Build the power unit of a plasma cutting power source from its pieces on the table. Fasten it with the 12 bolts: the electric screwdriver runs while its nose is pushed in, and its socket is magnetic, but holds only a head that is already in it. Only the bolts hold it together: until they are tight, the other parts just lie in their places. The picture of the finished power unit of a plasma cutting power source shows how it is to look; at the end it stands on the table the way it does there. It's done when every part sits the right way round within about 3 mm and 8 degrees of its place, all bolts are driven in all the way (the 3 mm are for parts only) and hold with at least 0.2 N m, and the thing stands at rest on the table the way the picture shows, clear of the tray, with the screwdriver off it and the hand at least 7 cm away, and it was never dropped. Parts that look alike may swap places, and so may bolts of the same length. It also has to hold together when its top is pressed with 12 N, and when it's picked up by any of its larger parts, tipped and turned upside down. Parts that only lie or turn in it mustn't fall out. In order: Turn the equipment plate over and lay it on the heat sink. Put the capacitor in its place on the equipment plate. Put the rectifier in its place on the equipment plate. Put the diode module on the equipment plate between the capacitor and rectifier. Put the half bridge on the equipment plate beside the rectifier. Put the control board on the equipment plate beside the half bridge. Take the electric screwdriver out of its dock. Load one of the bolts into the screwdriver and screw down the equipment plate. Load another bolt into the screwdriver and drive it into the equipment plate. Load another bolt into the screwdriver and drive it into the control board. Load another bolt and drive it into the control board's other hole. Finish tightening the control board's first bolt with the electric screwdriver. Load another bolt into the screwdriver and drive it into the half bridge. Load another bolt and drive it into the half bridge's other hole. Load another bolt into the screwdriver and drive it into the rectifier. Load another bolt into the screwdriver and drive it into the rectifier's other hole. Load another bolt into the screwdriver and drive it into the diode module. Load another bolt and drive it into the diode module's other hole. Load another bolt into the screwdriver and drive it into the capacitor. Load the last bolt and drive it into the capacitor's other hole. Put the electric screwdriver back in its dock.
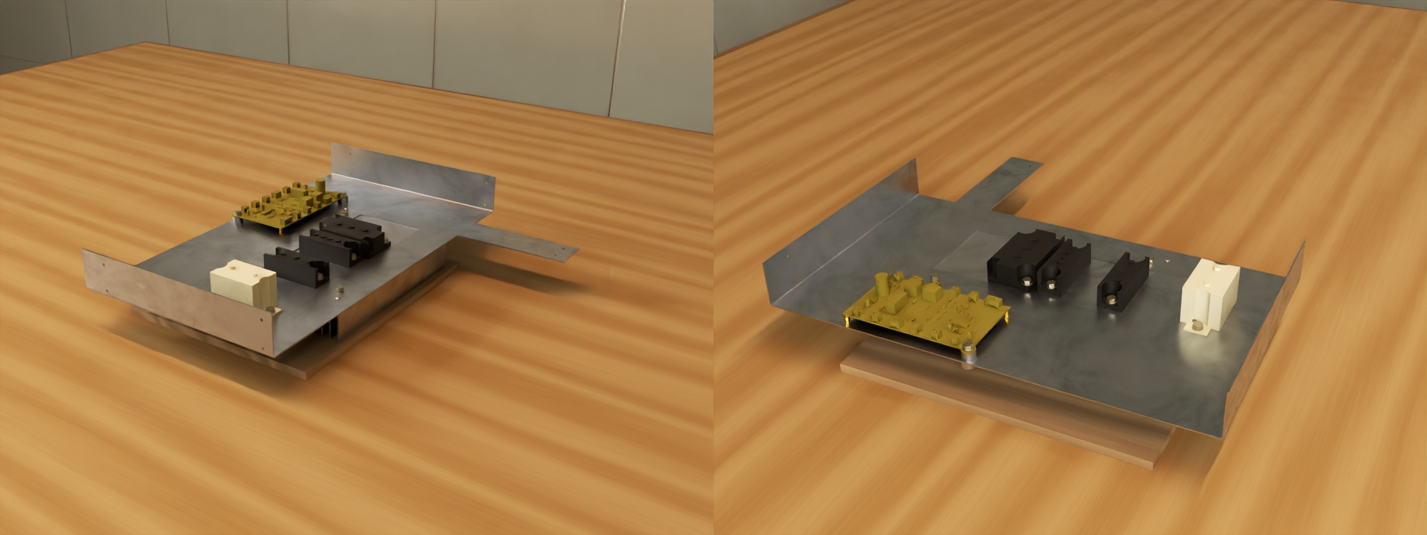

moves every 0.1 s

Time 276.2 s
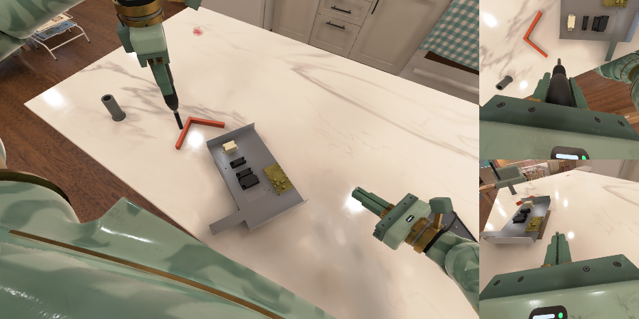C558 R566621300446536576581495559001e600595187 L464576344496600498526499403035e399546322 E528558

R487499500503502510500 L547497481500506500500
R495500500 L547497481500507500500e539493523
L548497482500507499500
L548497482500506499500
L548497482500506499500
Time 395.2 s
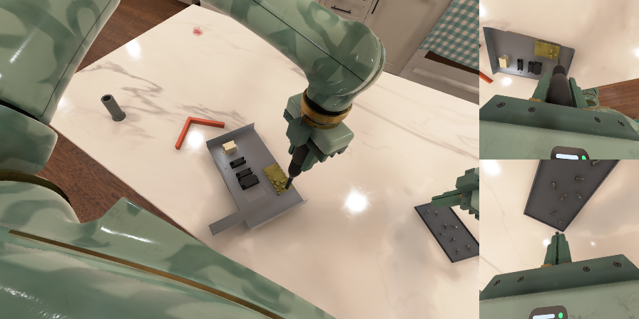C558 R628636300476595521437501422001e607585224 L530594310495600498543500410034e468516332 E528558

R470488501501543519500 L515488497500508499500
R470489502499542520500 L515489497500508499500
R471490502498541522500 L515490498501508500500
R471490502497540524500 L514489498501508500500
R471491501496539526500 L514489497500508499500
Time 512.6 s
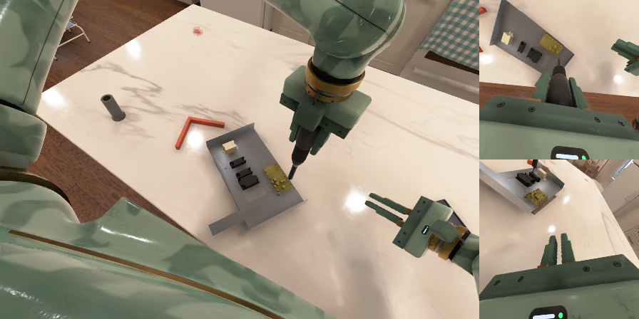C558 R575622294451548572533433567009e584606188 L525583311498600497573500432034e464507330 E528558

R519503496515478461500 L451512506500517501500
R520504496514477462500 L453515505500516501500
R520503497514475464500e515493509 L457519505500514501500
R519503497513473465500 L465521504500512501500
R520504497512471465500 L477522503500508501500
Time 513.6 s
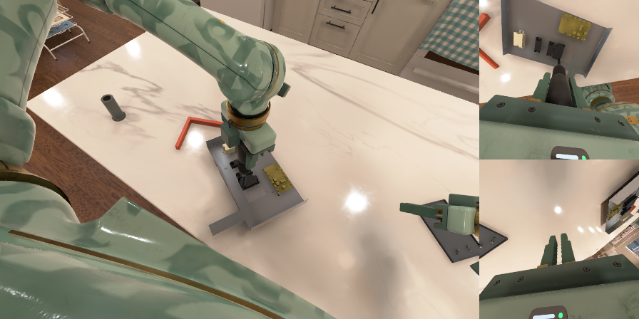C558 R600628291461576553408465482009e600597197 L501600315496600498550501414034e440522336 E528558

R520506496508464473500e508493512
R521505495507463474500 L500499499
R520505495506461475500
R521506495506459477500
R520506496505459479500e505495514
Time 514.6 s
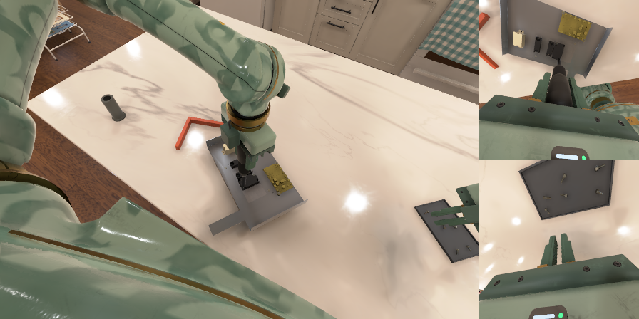C558 R622633290475596514523519405009e607589211 L501601315496600498550501414034e440522336 E528558

R520508495498456488500
R520508497497455489500
R520508497497455491500
R519509496496457493500
R518510496495461494500
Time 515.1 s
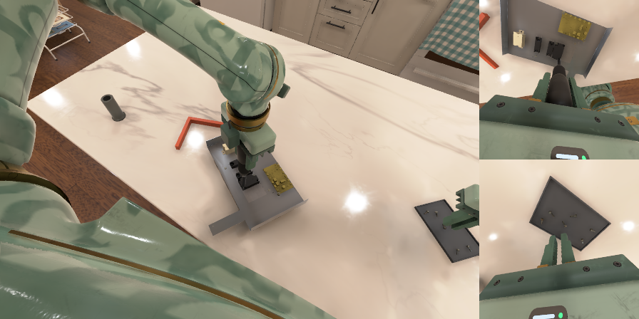C558 R631639288490599492588505453009e608586220 L501601315496600498550501414034e440522336 E528558

R514510497496470496500
R508511498498481498500
R504511498499490498500
R501508499500496499500
R500504499
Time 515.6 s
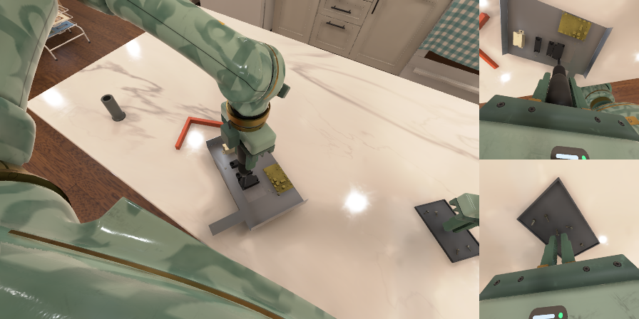C558 R634644287496599486597501477009e607585223 L501601315496600498550501414034e440522336 E528558

R499502500
hold
hold
hold
hold
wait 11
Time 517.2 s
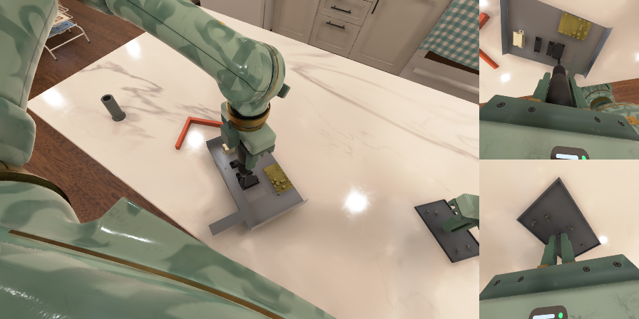C558 R634645287496599486597501477009e607586223 L501601315496600498550501414034e440522336 E528558

hold
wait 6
L499499498
L499501498
L500502499
L500502500
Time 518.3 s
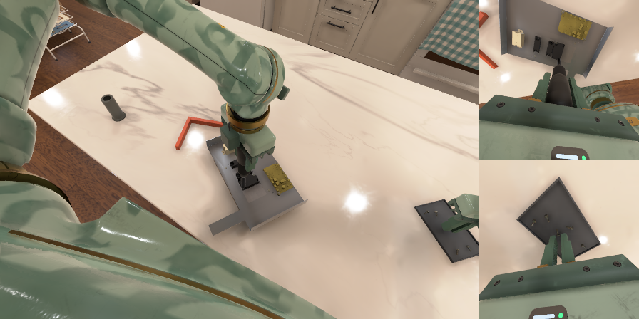C558 R634645287496599486597501477009e607586223 L501602315496600498550501414034e440523336 E528558

L500501500
L500500499
L500500499
hold
L499500499
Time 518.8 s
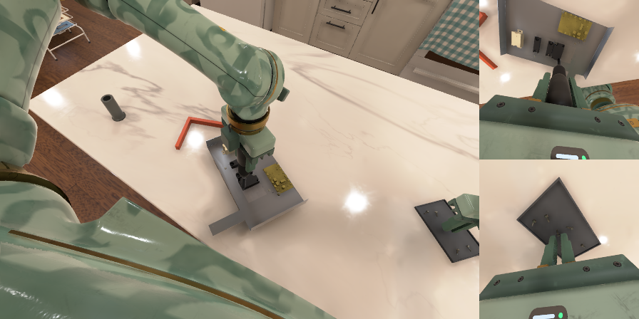C558 R634645287496599486597501477009e607586223 L501602315496600498550501414034e440523336 E528558

L499501499
hold
L500500500
L500500500
L500501500
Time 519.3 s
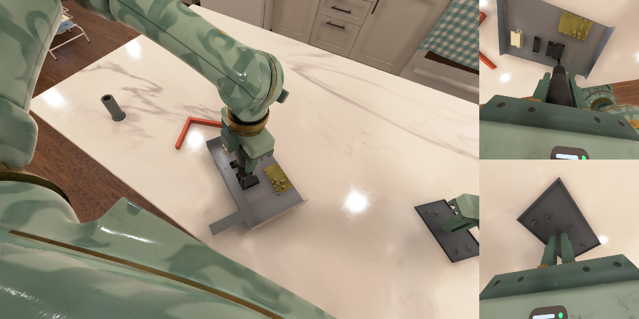C558 R634645287496599486597501477009e607586223 L501603315496600498550501414034e440524336 E528558

hold
L500500499
L500500499
hold
L499501500
L499500500
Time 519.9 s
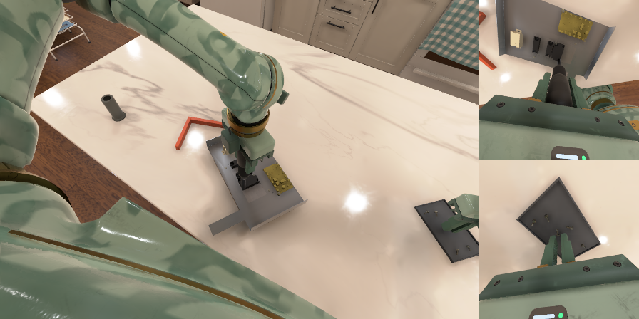C558 R634645287496599486597501477009e607586223 L501604315496600498550501414034e440524337 E528558

hold
R500499500
hold
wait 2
Le504494499
hold
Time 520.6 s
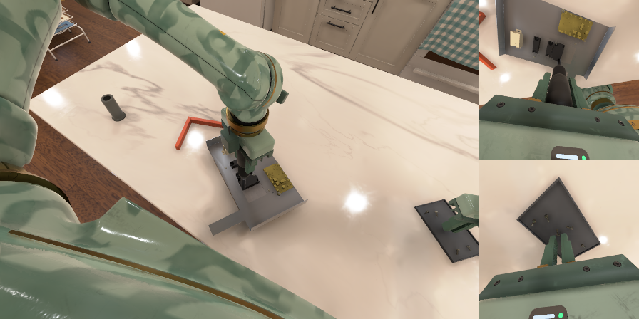C558 R634644287496599486597501477009e607585223 L501604315496600498550500414034e441523336 E528558

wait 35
L500501500
L500502500
hold
L500502500
hold
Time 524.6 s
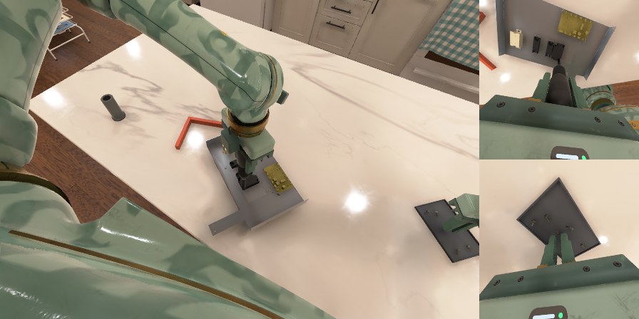C558 R634644287496599486597501477009e607586223 L501604315496600498550501414034e441523336 E528558

L499502499
hold
L500502500
L500502500
hold
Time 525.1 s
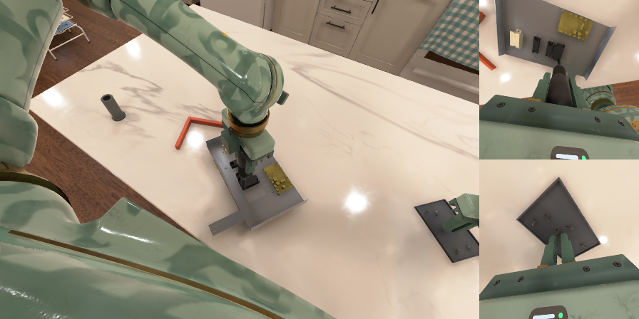C558 R634644287496599486597501477009e607586223 L501604315496600499550501414034e441523337 E528558

L499503500
hold
hold
hold
hold
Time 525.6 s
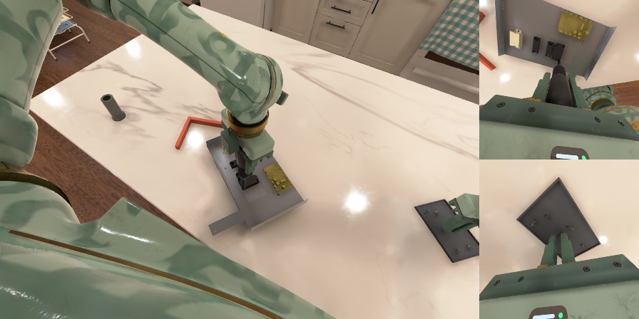C558 R634644287496599486597501477009e607586223 L501605315496600498550501414034e441523337 E528558

hold
hold
hold
hold
hold
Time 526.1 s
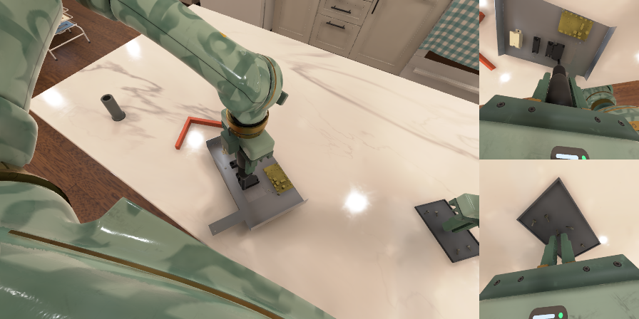C558 R634644287496599486597501477009e607586223 L501605315496600498550501414034e441523337 E528558

hold
L500502500
R500501499
R499502499500499500500
R499503498 L499503499
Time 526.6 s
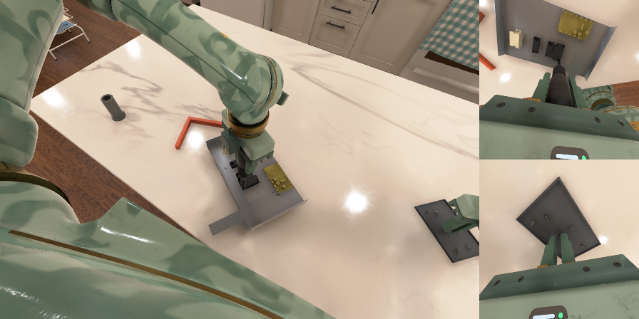C558 R634645287496599486597501478009e607586223 L501605315496600498550501414034e441523337 E528558

R499504498500499499500
R500505499 L500502500
R500504500500499500500 L500502500
R500504500
R500503500
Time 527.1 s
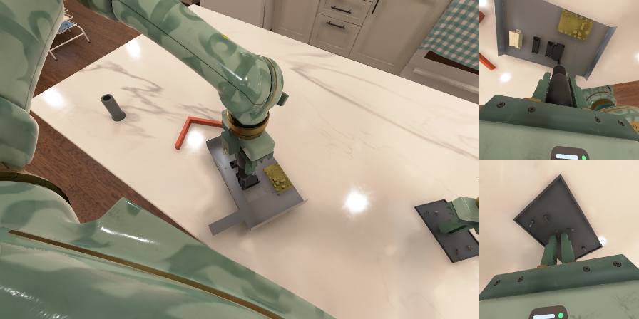C558 R634647286496599486598501479009e607586223 L501605315496600499550501414034e441523337 E528558

R499502500 L499503500
R499502500500500500490
hold
hold
hold
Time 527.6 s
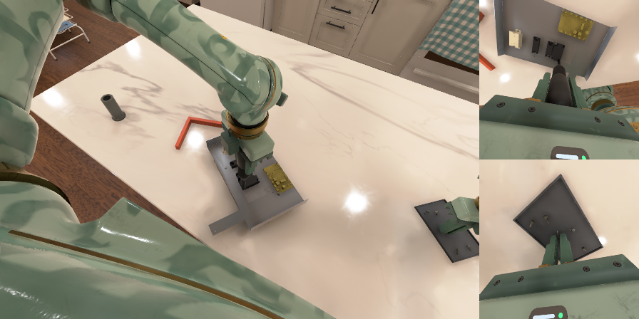C558 R634647286497599486598501479006e607586223 L501605315496600499550501414034e441524337 E528558

L500503500
hold
hold
hold
hold
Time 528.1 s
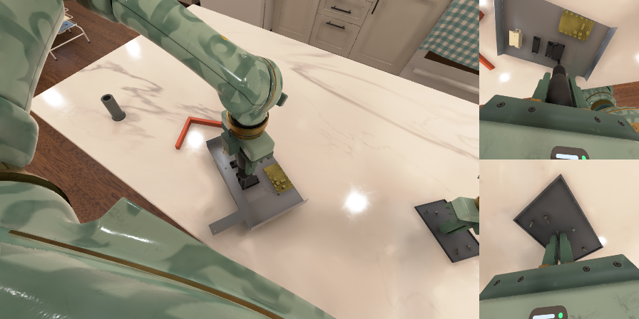C558 R634647286497599486598500479006e607586223 L501605315496600498551501414034e441524337 E528558

hold
L500503500
hold
hold
hold
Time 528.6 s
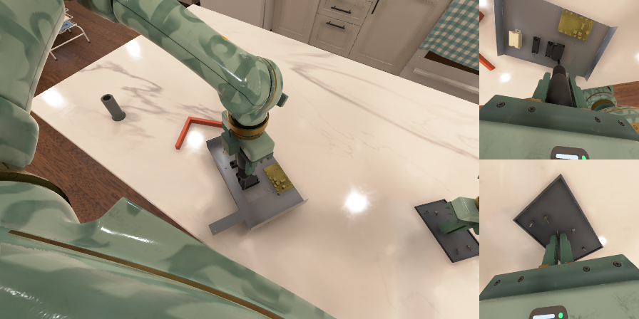C558 R634647286497599486598501479006e607586223 L501606315496600499551501414034e442524337 E528558

hold
hold
L500503500
hold
hold
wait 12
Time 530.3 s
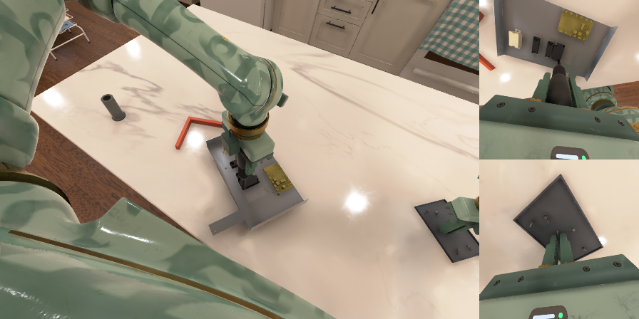C558 R634647286497599487598501479006e607586223 L502606315496600499550501414034e442524337 E528558

Le503497500
Re497501502
hold
hold
hold
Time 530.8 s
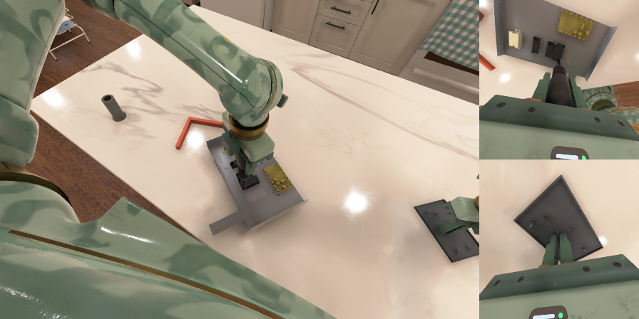C558 R634648287497599487598501479006e606587224 L502606315496600499550501414034e443522337 E528558

L500503500
hold
hold
hold
hold
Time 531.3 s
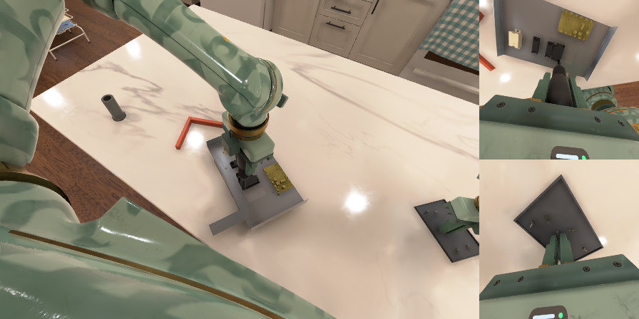C558 R634648287497599487598501479006e606587224 L502606315496600499550501414034e443522337 E528558

hold
hold
hold
hold
hold
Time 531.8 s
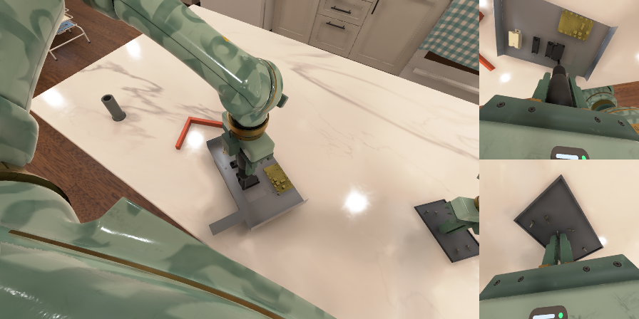C558 R634648287497599487598501479006e606587224 L502606315496600499550501414034e443522337 E528558

hold
hold
hold
hold
hold
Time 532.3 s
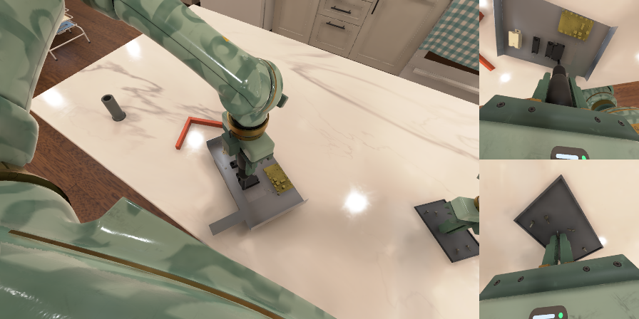C558 R634648287497599487598501479006e606587224 L502606315496600499550501414034e443522337 E528558

hold
hold
hold
hold
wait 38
R500502499499500500509
